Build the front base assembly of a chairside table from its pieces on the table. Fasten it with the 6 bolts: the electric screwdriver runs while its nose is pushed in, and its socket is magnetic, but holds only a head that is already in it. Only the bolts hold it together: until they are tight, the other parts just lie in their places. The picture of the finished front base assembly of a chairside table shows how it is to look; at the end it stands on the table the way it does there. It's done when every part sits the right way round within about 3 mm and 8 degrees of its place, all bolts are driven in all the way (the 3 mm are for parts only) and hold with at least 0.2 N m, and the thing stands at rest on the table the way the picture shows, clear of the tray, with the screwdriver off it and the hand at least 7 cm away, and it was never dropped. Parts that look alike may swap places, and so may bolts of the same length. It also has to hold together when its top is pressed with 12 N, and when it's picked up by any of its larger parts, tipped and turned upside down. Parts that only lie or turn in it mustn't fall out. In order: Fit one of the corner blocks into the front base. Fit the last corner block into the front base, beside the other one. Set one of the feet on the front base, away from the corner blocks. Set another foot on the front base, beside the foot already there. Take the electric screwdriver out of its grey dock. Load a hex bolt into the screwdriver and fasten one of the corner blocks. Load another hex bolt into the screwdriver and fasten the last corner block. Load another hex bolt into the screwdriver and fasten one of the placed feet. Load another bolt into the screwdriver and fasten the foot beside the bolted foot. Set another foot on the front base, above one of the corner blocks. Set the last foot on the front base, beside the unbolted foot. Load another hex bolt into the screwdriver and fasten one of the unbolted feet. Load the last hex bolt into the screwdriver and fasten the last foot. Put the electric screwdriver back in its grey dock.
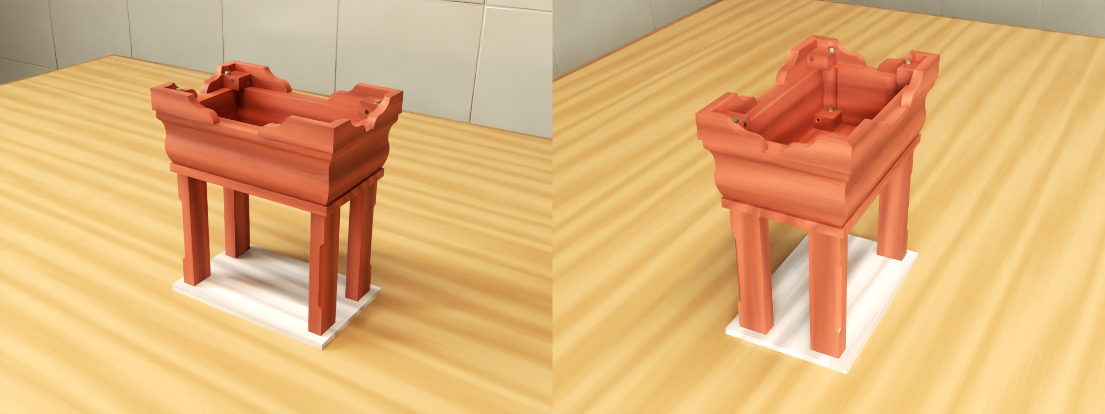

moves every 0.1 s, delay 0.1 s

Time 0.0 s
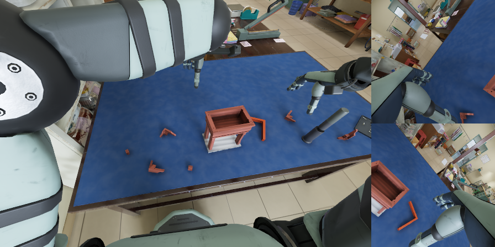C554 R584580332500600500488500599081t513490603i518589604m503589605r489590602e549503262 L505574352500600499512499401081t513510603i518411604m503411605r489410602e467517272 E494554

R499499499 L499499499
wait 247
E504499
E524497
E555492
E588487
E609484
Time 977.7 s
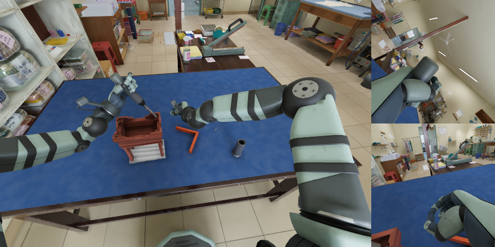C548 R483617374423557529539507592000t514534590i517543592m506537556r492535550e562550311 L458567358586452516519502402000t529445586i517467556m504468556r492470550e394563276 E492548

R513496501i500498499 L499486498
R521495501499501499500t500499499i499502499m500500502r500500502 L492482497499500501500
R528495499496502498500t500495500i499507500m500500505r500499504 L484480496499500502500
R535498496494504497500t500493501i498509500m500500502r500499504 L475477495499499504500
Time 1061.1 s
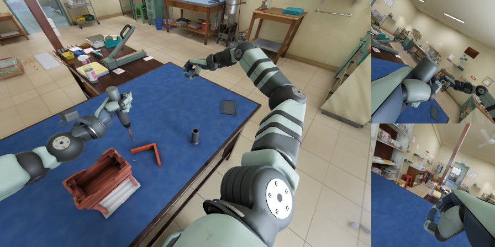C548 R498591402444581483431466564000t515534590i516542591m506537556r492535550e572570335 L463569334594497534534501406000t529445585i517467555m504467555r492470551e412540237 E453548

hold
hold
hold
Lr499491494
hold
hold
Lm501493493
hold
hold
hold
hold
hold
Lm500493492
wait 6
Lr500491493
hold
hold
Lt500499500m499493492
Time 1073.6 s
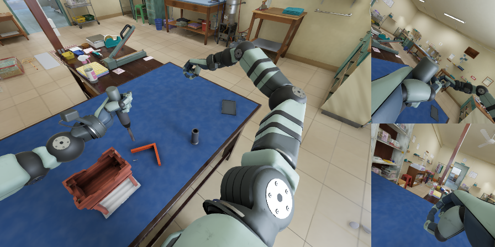C548 R498591402444581483431466564000t515534590i516542591m506537556r492535550e572570335 L463569334594497534534501406000t529445585i517467555m505467555r492470550e412540237 E453548

hold
Lr500491495
hold
hold
Lm499493492
Lr499491494
Lt500498499
hold
hold
hold
Lm501493492
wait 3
Lt499499499
hold
Li501494493r499491493
hold
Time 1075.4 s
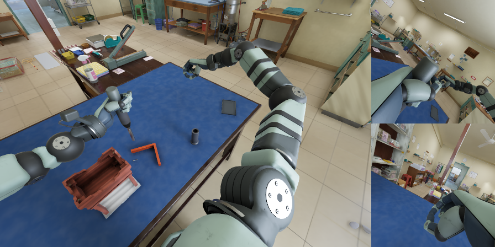C548 R498591402444581483431466564000t515534590i516542591m506537556r492535550e572570335 L463569334594497534534501406000t529445585i517467555m505467555r492470551e412540237 E453548

hold
Lt500499500
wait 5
Lt499499499
hold
Lr499491494
hold
Lt500499499
hold
hold
hold
Lm499493493
hold
Lt499499499
hold
hold
Lm501493492r500491495
hold
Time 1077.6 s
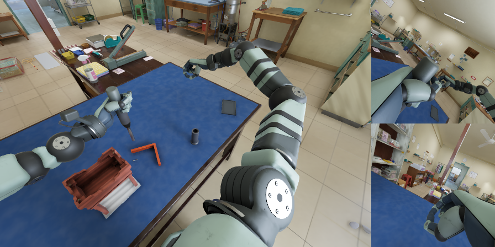C548 R498591402444581483431466564000t515534590i516542591m506537556r492535550e572570335 L463569334594497534534501406000t529445585i517467555m504467555r492470550e412540237 E453548

hold
hold
Lr499491494
hold
hold
hold
hold
Lt500499500
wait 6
Lr499491493
hold
hold
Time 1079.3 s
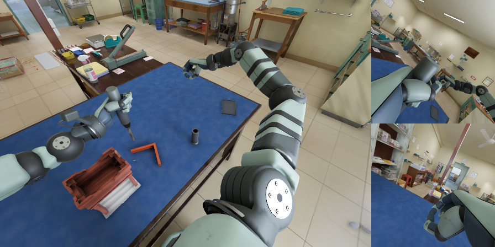C548 R498591402444581483431466564000t515534590i516542591m506537556r492535550e572570335 L463569334594497534534501406000t529445586i517467555m505467555r492470551e412540237 E453548

Lr499491494 E503500
E520500
Lt499499499m499493493 E550500
E584500
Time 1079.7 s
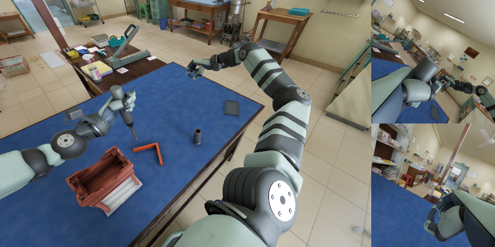C548 R506591402443581485434466567000t515534590i516542591m506537556r492535550e577570331 L468569336596497529529501404000t529445586i517467555m505467555r492470550e412540241 E456548

E612500
Lt500499499 E625500
E621500
Lm501493492 E600500
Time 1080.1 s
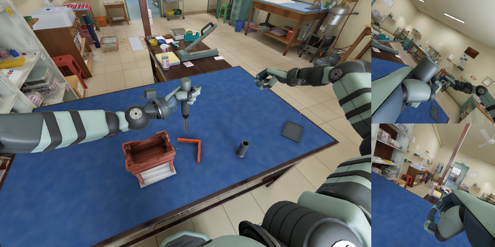C548 R583591381443581513472466590000t515534590i516542591m506537556r492535550e614570285 L519569339598497483483501402000t529445585i517467555m504467555r492470550e426541280 E483548

E566500
hold
hold
hold
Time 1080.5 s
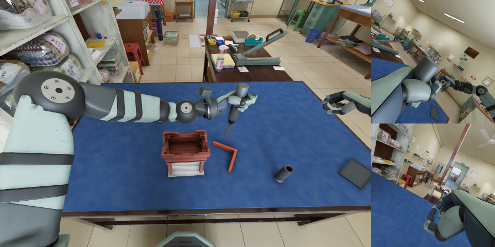C548 R623591351449581529498466594000t515534590i516542591m506537556r492535550e625570251 L549569329589497455455501411000t529445585i517467555m505467555r492470550e443541299 E500548

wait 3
Lr500491494
hold
hold
B499495502
B498488506
B498479510
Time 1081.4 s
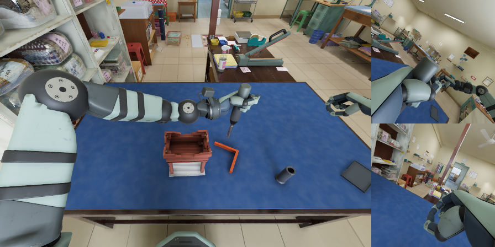C548 R624591350449581529499466594000t515534590i516542591m506537556r492535550e626570249 L550569329589497455455501411000t529445585i517467555m505467555r492470551e445540299 E500548

Lr499491494 B497472512
B496465515
B495458518
B494453521
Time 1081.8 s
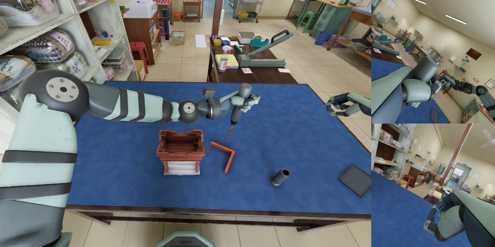C548 R624591350449581529499466594000t515534590i516542591m506537556r492535550e626570249 L551569329589497455455501411000t529445585i517467555m505467555r492470551e445541299 E500548

B494449523
B494446524
L498499499m499493493 B494444524
B494444525
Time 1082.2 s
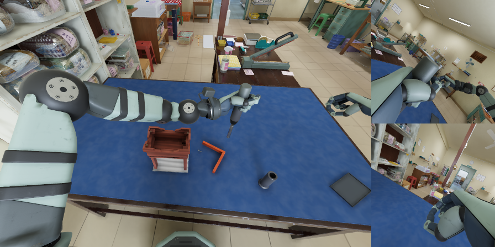C548 R624591350449581529499466594000t515534590i516542591m506537556r492535550e625570250 L551569329589497455455501411000t529445585i517467555m505467555r492470551e445541299 E500548

B494445525
B494446524
Li501494492 B494449522
B495453521
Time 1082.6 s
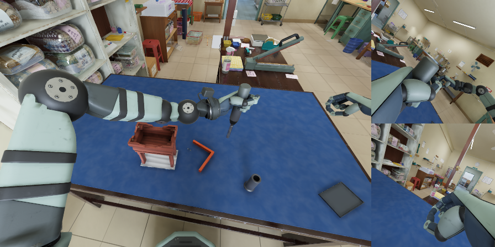C548 R623592350449581529499466594000t515534590i516542591m506537556r492535550e625570250 L550570329589497455455501411000t529445585i517467555m504467555r492470551e444541299 E500548

Lm501493492 B495459518
B496465515
B497472513
B497479510
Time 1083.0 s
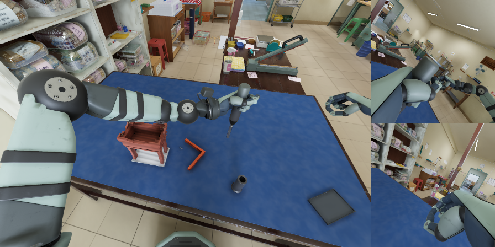C548 R623592350449581529499466594000t515534590i516542591m506537556r492535550e624570250 L549570329589497455455501411000t529445585i517467555m505467555r492470551e443541299 E500548

B498487506
Lt499498500
hold
hold
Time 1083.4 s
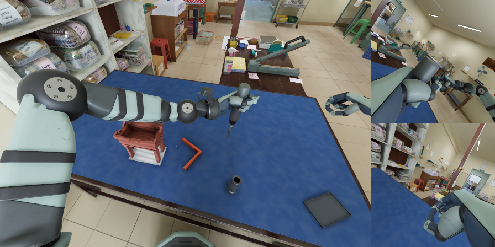C548 R623592350449581529499466594000t515534590i516542591m506537556r492535550e624570250 L549570329589497455455501411000t529445585i517467555m505467555r492470551e442541299 E500548

Lr499491495
Li500494493
Lt499498498
hold
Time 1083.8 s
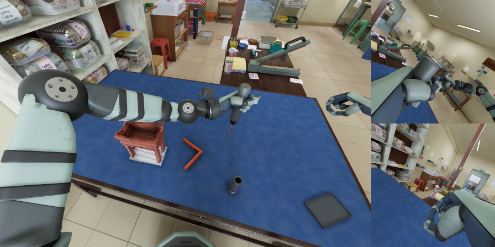C548 R624591350449581529499466594000t515534590i516542591m506537556r492535550e625570249 L550569329589497455455501411000t529445586i517467555m505467555r492470551e444541299 E500548

Li501494493r499491494
hold
hold
Lt500499499
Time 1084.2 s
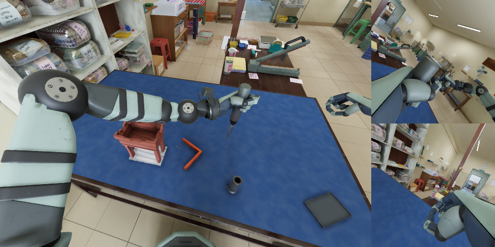C548 R624591350449581529499466594000t515534590i516542591m506537556r492535550e625570249 L550569329589497455455501411000t529445586i517467555m505467555r492470551e444541299 E500548

hold
R499502498 L499501498
R499508498e500508502 L499508498e502511501
R498515499e499517503 L499516499e501519500
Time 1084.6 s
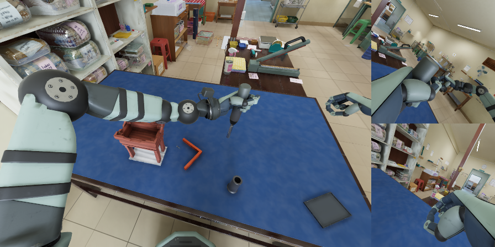C548 R624592350449581529499466594000t515534590i516542591m506537556r492535550e625570249 L550570329589497455455501411000t529445585i517467555m505467555r492470551e444541299 E500548

R498521499e499523503 L499521499m499493493e501525500
R499525499e499527503 L498525499e501528500
R499529498e499530502 L498529498e502531500
R499529498e499530502 L499528498e502532499
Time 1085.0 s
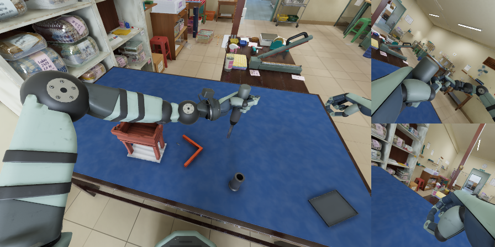C548 R624592350449581529499466594000t515534590i516542591m506537556r492535550e625571250 L550571329589497455455501411000t529445585i517467555m504467555r492470551e444542300 E500548

R499526499e499528502 L499526499e502531497
R499523499e499524502 L498522499m501493492e502527496
R498516499e499519501 L498516498r499491493e503521495
R498508498 L499508498t499500499e503513495
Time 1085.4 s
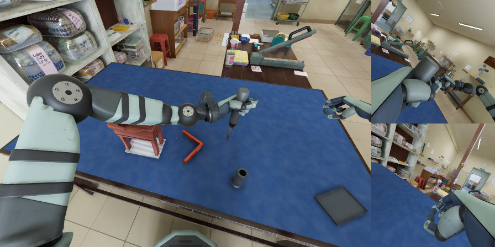C548 R624595350449581529499466594000t515534590i516542591m506537556r492535550e625573250 L550573329589497455455501411000t529445585i517467555m504467555r492470551e444543300 E500548

Re499503502
hold
hold
Lr500491494
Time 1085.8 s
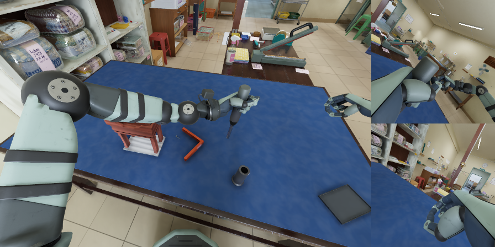C548 R624593350449581529499465594000t515534590i516542591m506537556r492535550e625572250 L550571329589497455455501411000t529445585i517467555m505467555r492470550e444542300 E500548

Lt500499500
Li502494493
hold
hold
Li501494493
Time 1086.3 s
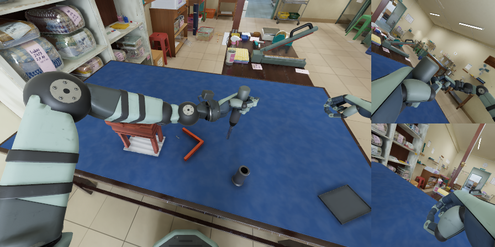C548 R624594350449581529499466594000t515534590i516542591m506537556r492535550e625572250 L550571329589497455455501411000t529445585i518467555m505467555r492470550e444542300 E500548

hold
R499499499 Lr499491494
Li500494493
hold
hold
hold
Lt500498499
hold
Lm499493492
hold
hold
hold
hold
Lt499499500
Lm501493492
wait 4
Lt500499499
hold
Lm500493493
hold
Lt499499499r499491495
hold
hold
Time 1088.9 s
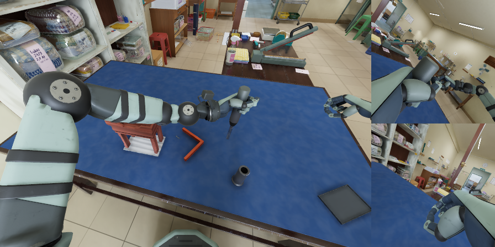C548 R624594350449581529499466594000t515534590i516542591m506537556r492535550e625572250 L550571329589497455455501411000t529445586i517467555m505467555r492470551e444542300 E500548

hold
Lt500499499r499491494
hold
hold
Lm500493492
Li501494493
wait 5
Lr499491493
L497498499
L492497500
L486495501
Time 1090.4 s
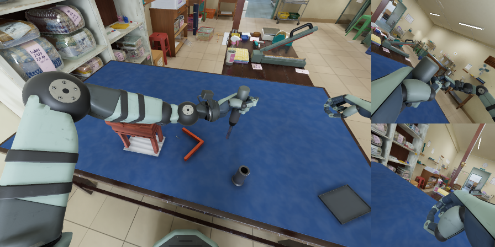C548 R624594350449581529499466594000t515534590i516542591m506537556r492535550e625572250 L549571329589497455455501411000t529445585i517467555m505467555r492470550e444542300 E500548

L480492502500499500500
L473489503r500491494
L466487504501498501500
L461485505501497501500
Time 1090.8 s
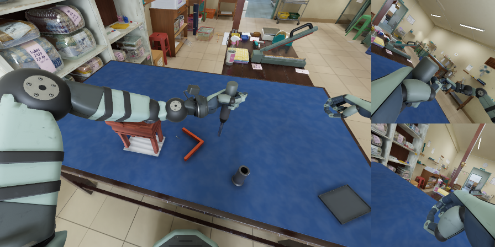C548 R624594350449581529499466594000t515534590i516542591m506537556r492535550e625572250 L540568330590497456456500410000t529445585i517467555m505467555r492470550e437539298 E500548

L457484506501497500500
L454483507500496500500
L453483508500496501500
L453482507501496501500
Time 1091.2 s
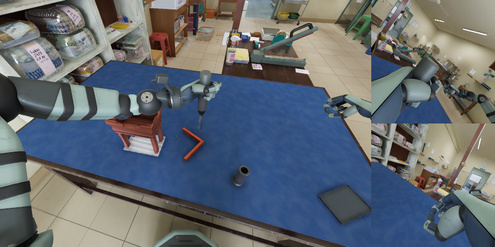C548 R624594350449581529499466594000t515534590i516542591m506537556r492535550e625572250 L521561334592497462462500408000t529445585i517467555m505467555r492470550e423535291 E500548

L453482507501496500500r499491494
L453483506500496500500
L454484506500496501500
L454484507501496501500
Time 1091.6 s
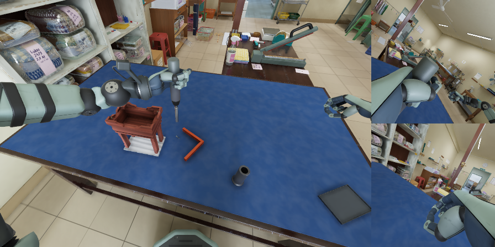C548 R624594350449581529499466594000t515534590i516542591m506537556r492535550e626572250 L501554337595497468468500405000t529445585i517467555m505467555r492470551e409532281 E500548

L453484508501496500500
L453485508500496500500
L452486509500496501500
L453487508501496501500t499499500
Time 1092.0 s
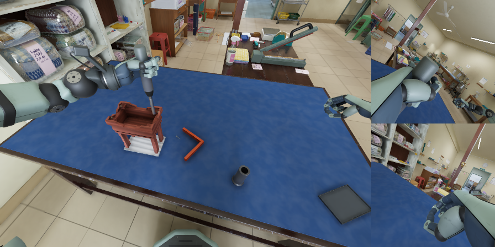C548 R624594350449581529499466594000t515534590i516542591m506537556r492535550e626572250 L480548341597497474474500403000t529445585i517467555m505467555r492470551e398533271 E500548

L457490506501497500500
L464493505500498500500
L473496504
L483498502
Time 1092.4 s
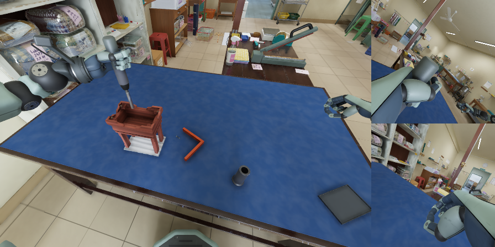C548 R624594350449581529499466594000t515534590i516542591m506537556r492535550e626572250 L463544345598497479479500402000t529445586i517467555m505467555r492470551e392537265 E500548

L492499500
hold
hold
Lt500498499
hold
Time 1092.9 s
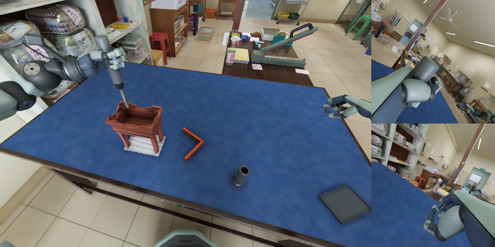C548 R624594350449581529499466594000t515534590i516542591m506537556r492535550e626572250 L460544345598497478478500402000t529445586i517467555m505467555r492470551e390538264 E500548

hold
hold
hold
hold
hold
Lt499499498
hold
hold
hold
hold
hold
Lt500499500r499491495
hold
hold
Lr499491494
hold
hold
Lt499499500
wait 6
Li500494493
Lr499491493
Lt500498499
hold
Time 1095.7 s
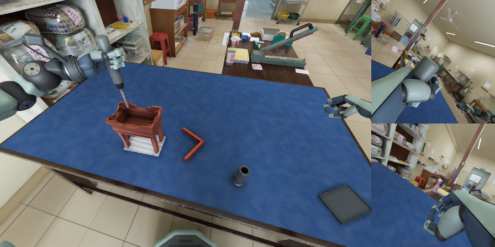C548 R624594350449581529499466594000t515534590i516542591m506537556r492535550e626572250 L460544345598497478478500402000t529445586i517467555m505467555r492470551e390538264 E500548

Lt500499498
Li501494493
hold
Lr500491494
hold
hold
Lt499499500i501494493
hold
hold
Lt500499500
Lr499491494
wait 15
Lt499498499
hold
hold
Lm499494492
hold
hold
R498499499 Lt500499498
R493501499
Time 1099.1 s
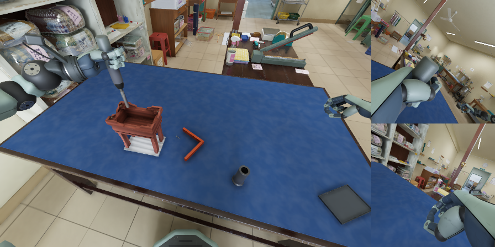C548 R624594350449581529499466594000t515534590i516542591m506537556r492535550e626572250 L460544345598497478478500402000t529445586i517467555m504468555r492470551e390538264 E500548

R487503500 Lm501493492
R480505501499500499500t500499499i500501499m500500502r500500501 Lr499491494
R473506502t500495500i499507500r500499503
R465508503498501499500t500492500i499510501r500499505 Lt499499500
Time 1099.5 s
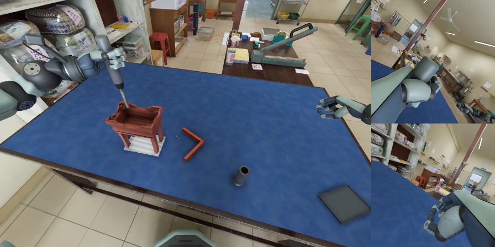C548 R617596351450582528499466594000t515534590i516543591m506537557r492535551e626573248 L460544345598497478478500402000t529445584i517467555m505467555r492470551e390538264 E500548

R459509504497501498500m499500502
R454509505497501497500
R451510505496501497500m500500504 Lt500499500
R449510505496501497500m500500502
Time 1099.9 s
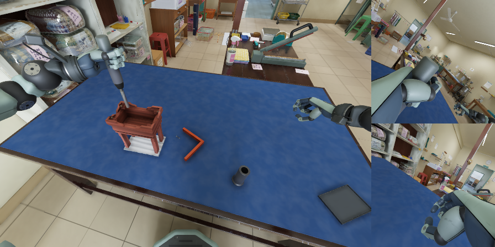C548 R599600353453584525499471596005t515527590i515552592m505537560r492534555e626573248 L460544345598497478478500402000t529445585i517467555m505467555r492470551e390538264 E500548

R449510506496501497500m500500502 Li502494493
R450511506496501497500
R451512506496501497500 Li501494493
R452512505496501497500
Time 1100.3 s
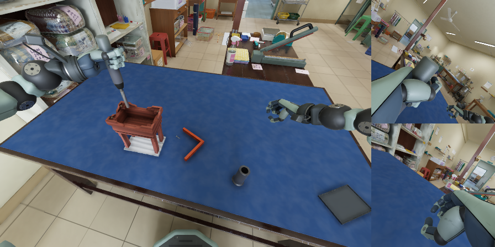C548 R577605355457588520500477597006t515526590i515553592m505537562r492534555e625572256 L460544345598497478478500402000t529445586i518467555m505467555r492470551e391538264 E500548

R452512504496501497500e487497533
R452512504496501497500
R451513505496501497500
R450513505496501497500
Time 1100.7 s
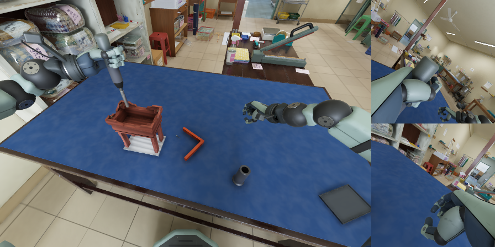C548 R556610357462591515500483599006t515526590i515553592m505537562r492534555e619569270 L460543345598497478478500402000t529445586i517467555m505467555r492470551e391538264 E500548

R451514504496501497500e471497541
R452514505496501497500
R452516505496501497500
R453516505496501497500
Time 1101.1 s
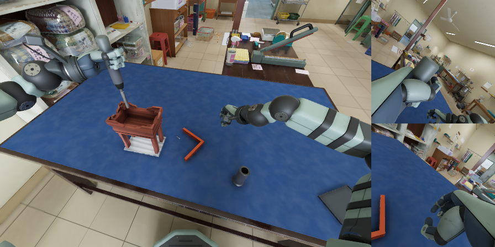C548 R534619360466594510501490600006t515526590i515553592m505537562r492534556e606567287 L460545345598497478478500402000t529445586i517467555m505467555r492470551e391538264 E500548

R454516505496501497500
R454517504497501497500e454505529 Li500494493
R454520504497501497500 Lm499493492
R456522505497501498500 Lt499499499
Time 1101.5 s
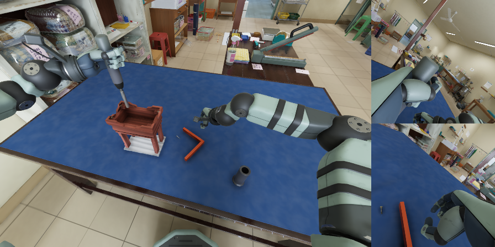C548 R513626362471596505502496600006t515526590i515553592m505537562r492534556e587566301 L460544345598497478478500402000t529445586i517467555m505467555r492470551e391538264 E500548

R459523506497501498500 L501498498501499501500
R463525504
R469525503499501499500
R479520502e475516505 Lm501493492
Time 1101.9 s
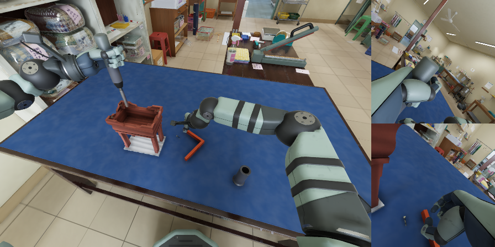C548 R496637364474596501503500600006t515526590i515553592m505537562r492534556e567570308 L460544345598497479479501402000t529445585i517467555m504467555r492470551e391538263 E500548

R488515500
R496508499 Li501494493
hold
hold
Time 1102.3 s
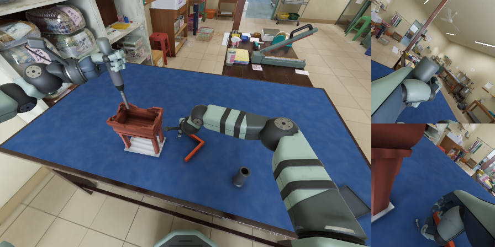C548 R491645364474597501504500600006t515526590i515553592m505537562r492534556e560577309 L460546345598497479479501402000t529445585i517467555m505467555r492470551e391538264 E500548

hold
hold
hold
R501499499
hold
Li501494493
Lr500491494
hold
Lm500493493
hold
Lt500499500
hold
Lr499491494
hold
hold
hold
hold
hold
Lt499499499
hold
Lm499493492
Lt500499499r499491494
hold
hold
Lm500493492
hold
Lm501493492
Lt499499499
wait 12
Lt500499500
hold
hold
hold
hold
Lm499493492
hold
hold
hold
hold
Lt500499499
Lm501493492
hold
hold
hold
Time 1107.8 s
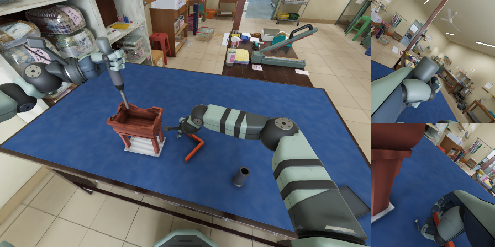C548 R491644364474597501504500600006t515526590i515553592m505537562r492534556e560577309 L460546345598497479479501402000t529445585i517467555m505467555r492470551e391538264 E500548

hold
hold
hold
Lt499499499
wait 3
R500501498500499500500
R499505497500498498500
R499510495500497497500
R498512495500496497500
R499513495500497498500
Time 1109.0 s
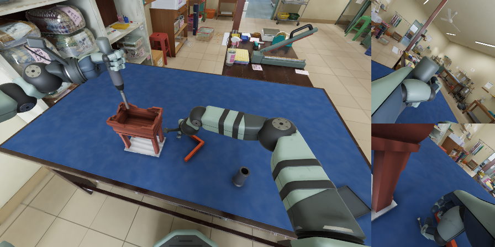C548 R490647364476597500501500600006t515526590i515553592m505537562r492534556e559578309 L460546345598497479479501402000t529445585i517467555m505467555r492470551e391538264 E500548

R500512497500499499500
R500510498 Lm499494492
R500508499
R501507499
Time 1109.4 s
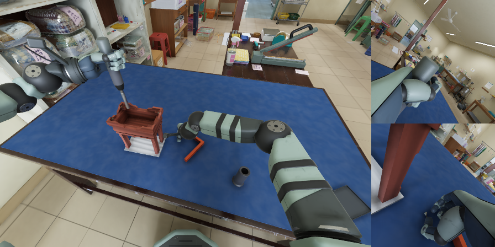C548 R489653363479598499499501600006t515526590i515553592m505537562r492534556e557580309 L460546345598497479479501402000t529445585i517467555m505467555r492470551e391538264 E500548

R501505499
R501503499
hold
Rt500502500i500497500 Lm501493492
